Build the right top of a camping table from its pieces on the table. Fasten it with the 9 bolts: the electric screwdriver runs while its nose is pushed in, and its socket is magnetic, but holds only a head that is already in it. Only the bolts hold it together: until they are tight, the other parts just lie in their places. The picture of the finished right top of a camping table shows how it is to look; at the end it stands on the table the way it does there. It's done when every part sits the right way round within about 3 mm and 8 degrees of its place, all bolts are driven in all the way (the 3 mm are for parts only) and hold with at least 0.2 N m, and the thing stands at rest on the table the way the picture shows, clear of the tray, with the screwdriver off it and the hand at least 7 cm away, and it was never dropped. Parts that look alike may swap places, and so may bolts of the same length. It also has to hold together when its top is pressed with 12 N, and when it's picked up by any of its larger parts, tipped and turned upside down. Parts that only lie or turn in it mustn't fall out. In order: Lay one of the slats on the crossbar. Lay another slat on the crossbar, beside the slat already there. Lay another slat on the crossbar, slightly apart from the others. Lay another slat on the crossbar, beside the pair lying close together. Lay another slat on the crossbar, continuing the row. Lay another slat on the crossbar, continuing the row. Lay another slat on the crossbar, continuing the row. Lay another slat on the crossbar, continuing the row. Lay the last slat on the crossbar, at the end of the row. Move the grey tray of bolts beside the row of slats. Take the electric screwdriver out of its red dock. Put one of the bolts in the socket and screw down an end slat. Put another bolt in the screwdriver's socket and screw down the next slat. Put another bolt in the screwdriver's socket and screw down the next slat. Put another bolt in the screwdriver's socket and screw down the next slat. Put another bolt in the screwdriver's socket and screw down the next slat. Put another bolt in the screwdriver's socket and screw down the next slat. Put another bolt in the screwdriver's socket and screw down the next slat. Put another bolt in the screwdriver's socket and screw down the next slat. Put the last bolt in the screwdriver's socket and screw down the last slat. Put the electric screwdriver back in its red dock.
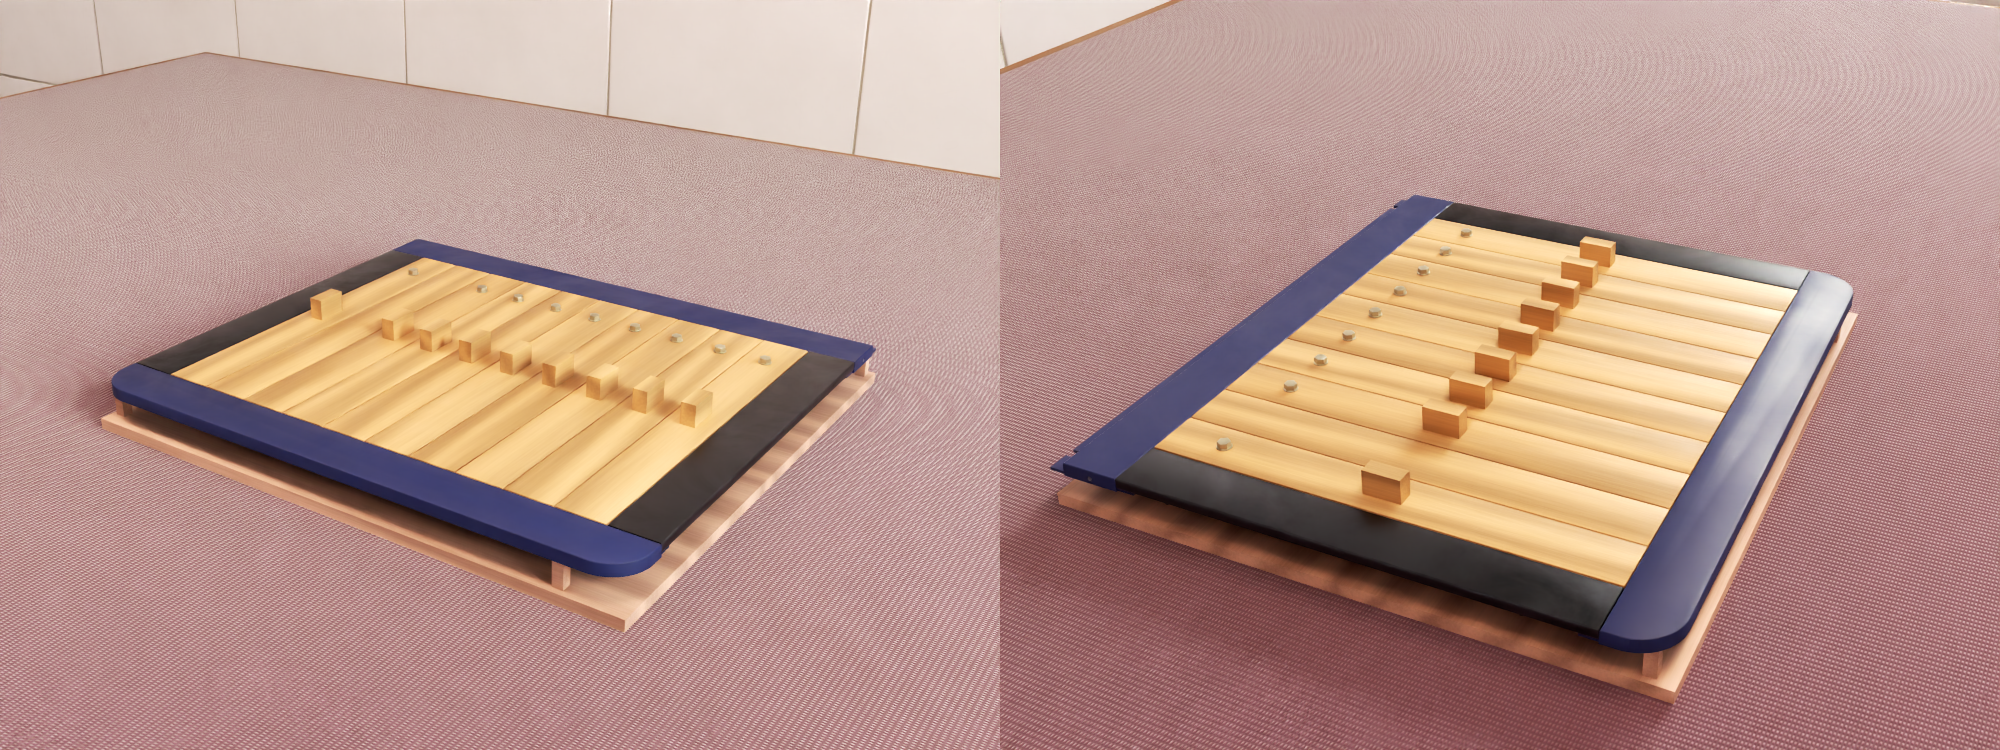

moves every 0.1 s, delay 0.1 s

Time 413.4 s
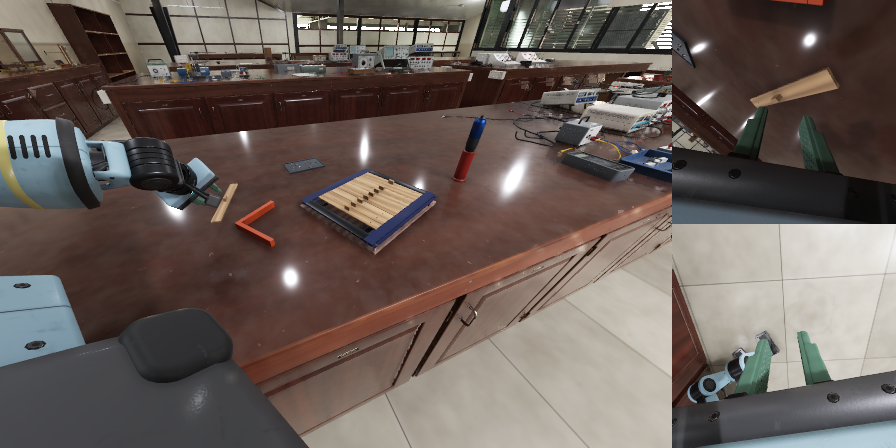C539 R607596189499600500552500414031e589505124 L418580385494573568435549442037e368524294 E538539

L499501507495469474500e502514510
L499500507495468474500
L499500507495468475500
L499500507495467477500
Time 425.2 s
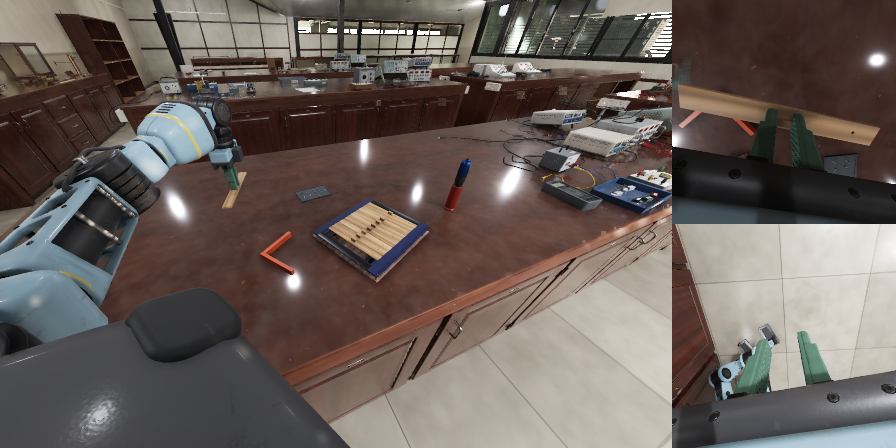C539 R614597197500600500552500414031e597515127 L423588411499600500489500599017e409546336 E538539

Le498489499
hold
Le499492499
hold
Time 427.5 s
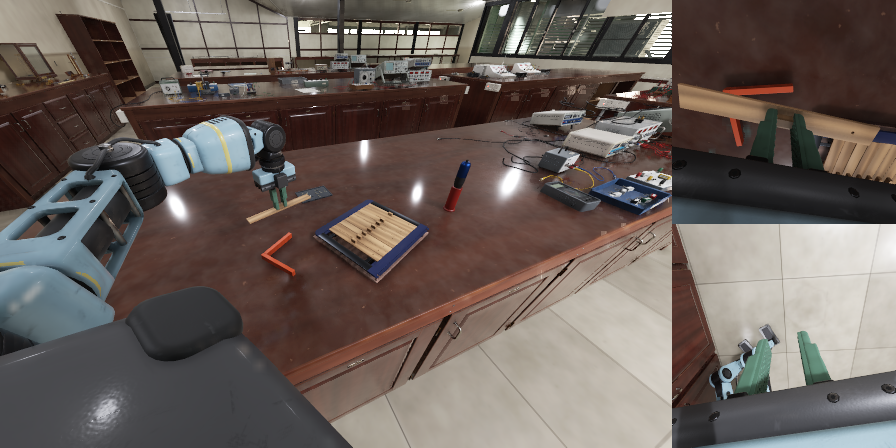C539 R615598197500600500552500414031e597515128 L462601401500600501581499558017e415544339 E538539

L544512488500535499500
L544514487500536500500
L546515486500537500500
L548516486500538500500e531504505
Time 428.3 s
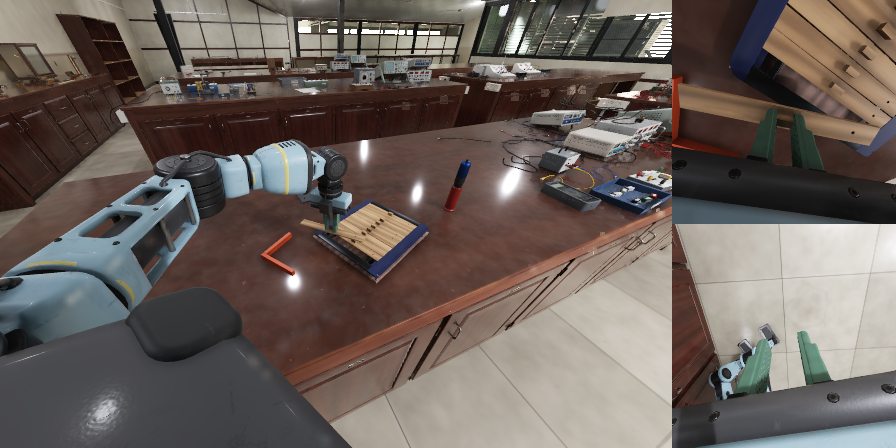C539 R614598197500600499552500414031e597515128 L499614389501600500591499458017e439551344 E538539

L521516494500517500500
L510514497500508500500
L503509500
L501505500500500499500
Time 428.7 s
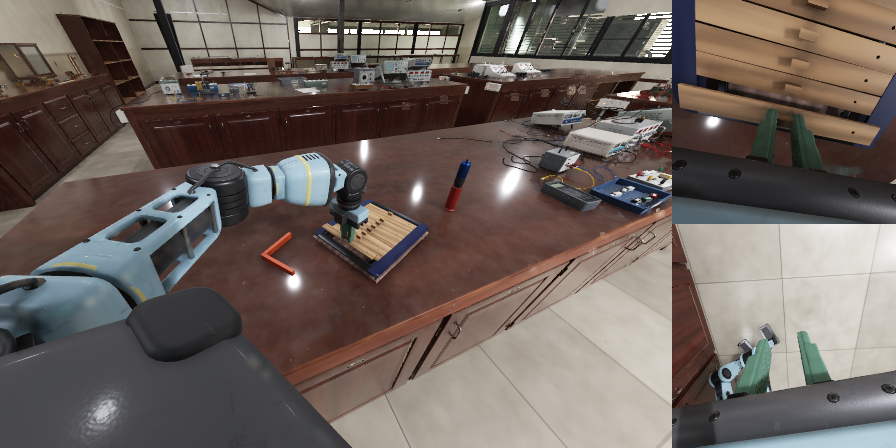C539 R614598197500600499552500414031e597515128 L512622385500600500571500429017e448554343 E538539

hold
L500500500500500500500
hold
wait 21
L500500500499501501500
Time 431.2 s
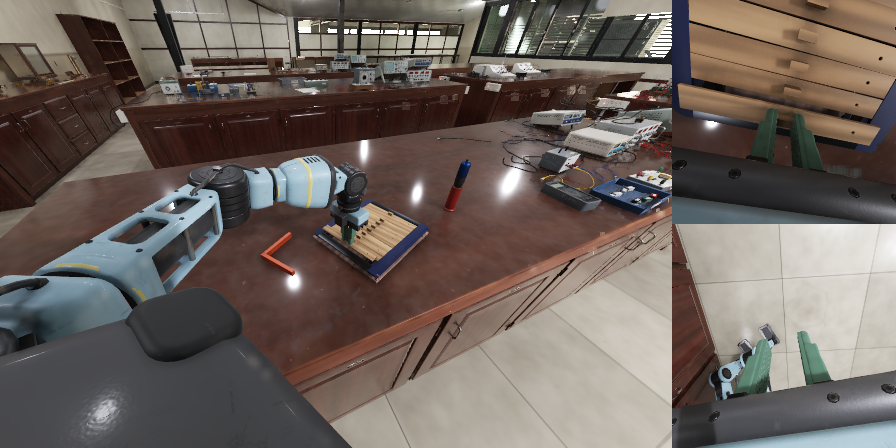C539 R614598197500600500552500414031e597515128 L512624385501600500571499429017e449555343 E538539

L500501500498501503500
L500502500497500505500
L500504500496500507500
L500504499496500507500e523499496
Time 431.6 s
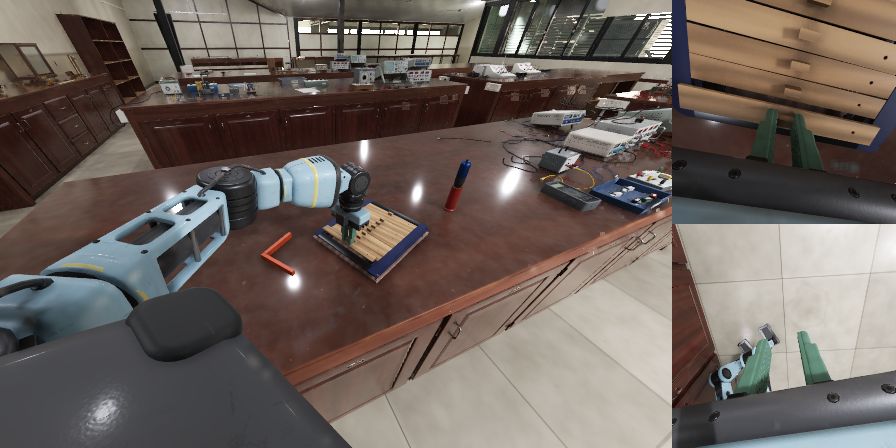C539 R614598197500600500552500414031e597515128 L512624386495600496570501429017e452556343 E538539

L500504499496500506500
L500504500497500505500
L500506499
L501503500
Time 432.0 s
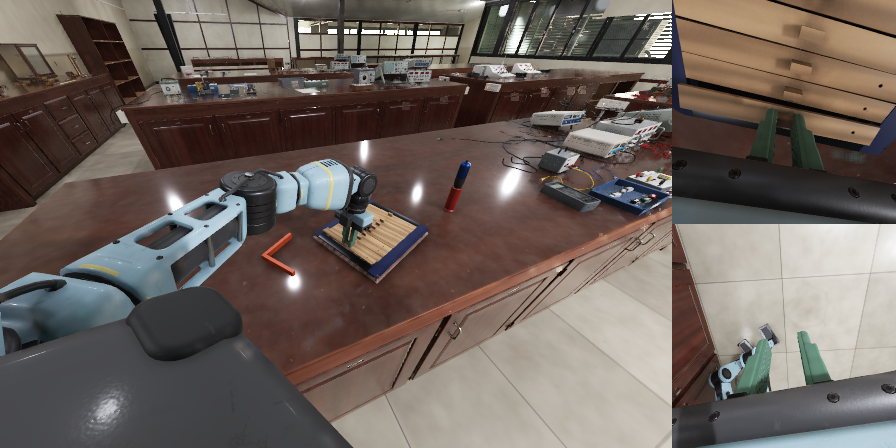C539 R614599197500600499552500414031e598516128 L512627385487599491570503429017e462557341 E538539

L502502500
L503502500
L503501500501500498500
L502501500503500497500
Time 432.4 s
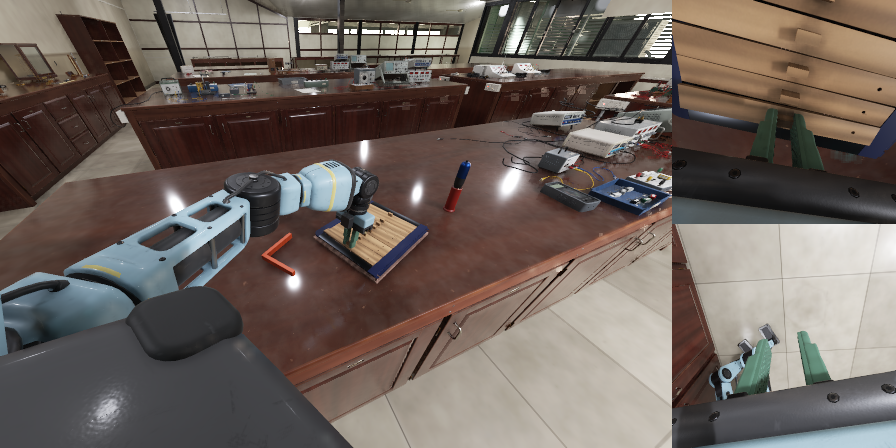C539 R614599197500600500552500414031e598516128 L513628385487599491570503428017e464558340 E538539

L501501500504500496500
L500502500505500496500
L500502500505500495500
L500503500504500495500
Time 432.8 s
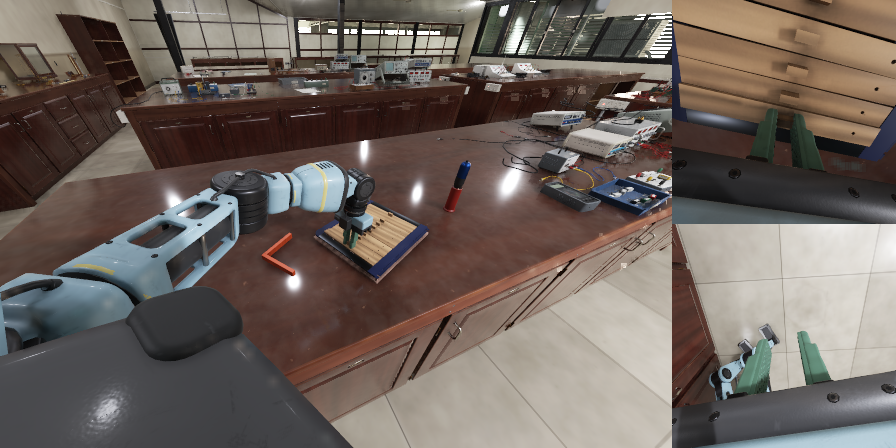C539 R615599198500600500552500414031e598516128 L513628386493600497570503429017e458557342 E538539

L501503500502500496500
L500503499501501498500
L500503499501501498500
hold
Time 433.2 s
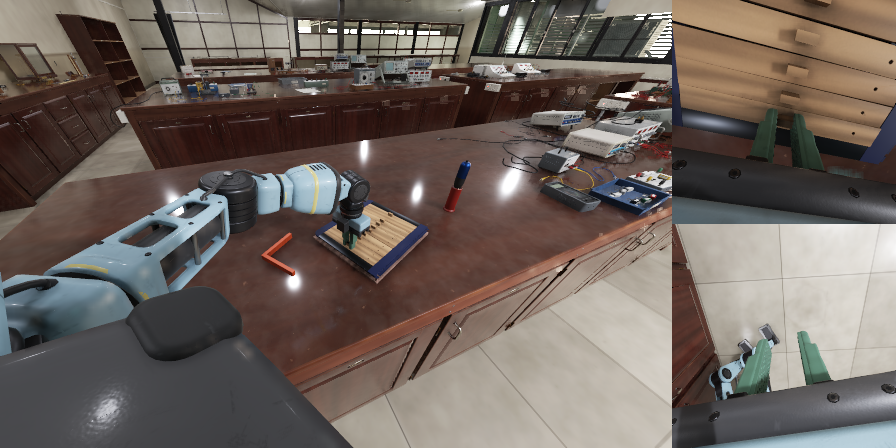C539 R615599197500600500552500414031e598516128 L513629385499600500570501429017e452558342 E538539

L499501500
hold
hold
hold
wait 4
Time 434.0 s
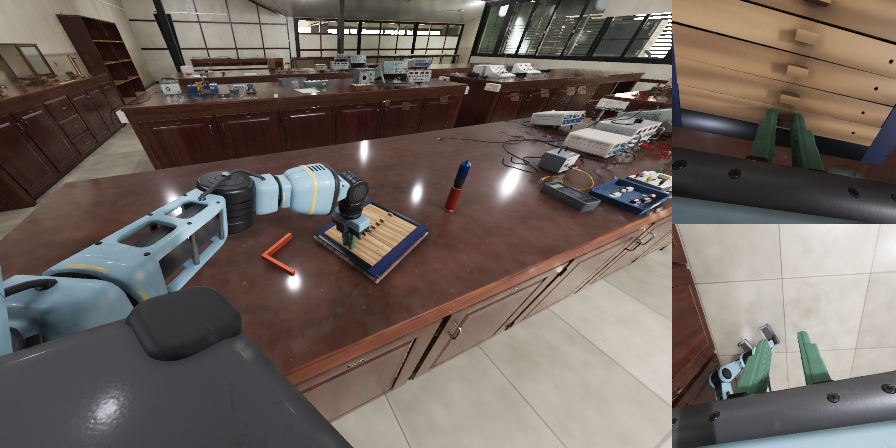C539 R614599197500600500552500414031e598516128 L513629386500600501570501428017e451558343 E538539

hold
hold
hold
hold
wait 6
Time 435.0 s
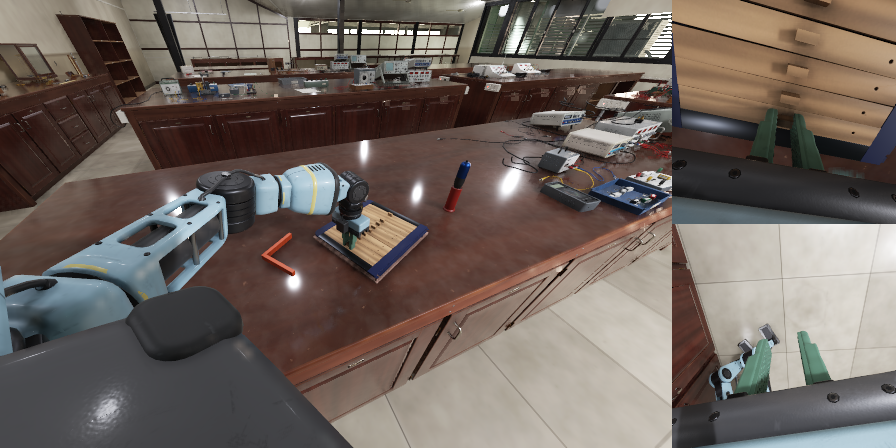C539 R614599197500600500552500414031e598516128 L513629386500600501570501428017e451558343 E538539

hold
hold
hold
hold
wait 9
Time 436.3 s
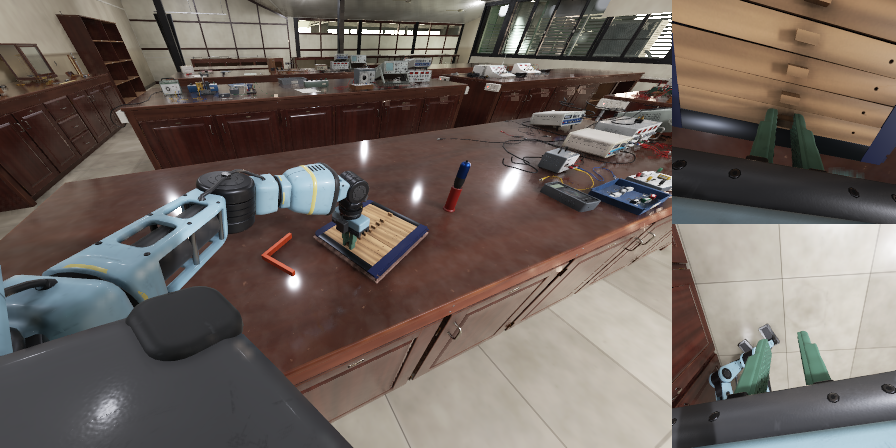C539 R614599197500600500552500414031e598516128 L513629386500600501570501428017e451558343 E538539

hold
hold
hold
hold
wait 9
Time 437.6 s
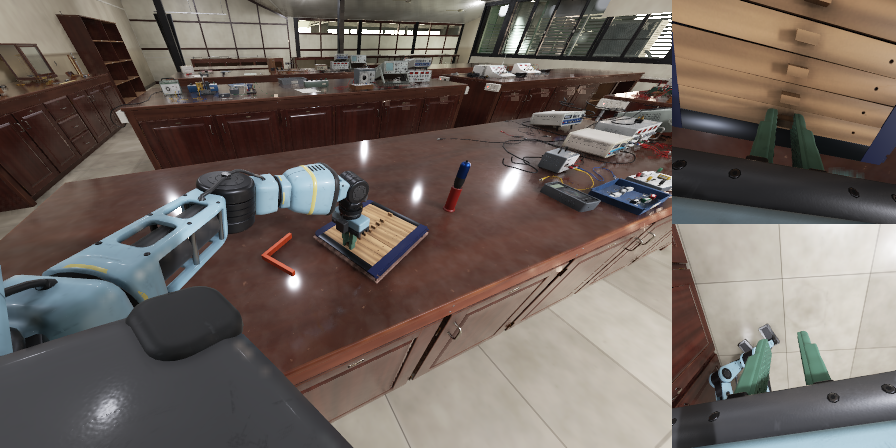C539 R614599197500600500552500414031e598516128 L513629386500600501570501428017e451558343 E538539

hold
hold
hold
hold
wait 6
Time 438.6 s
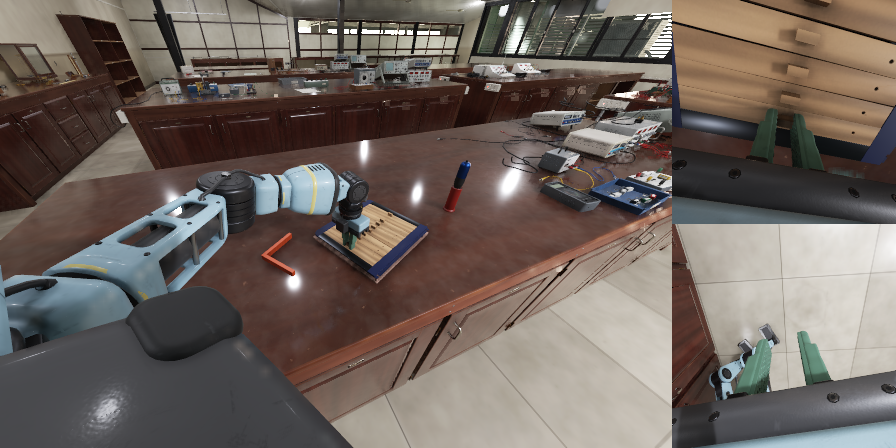C539 R614599197500600500552500414031e598516128 L513629386500600501570501428017e451558343 E538539

hold
L499500499500500500514
hold
L500500500
hold
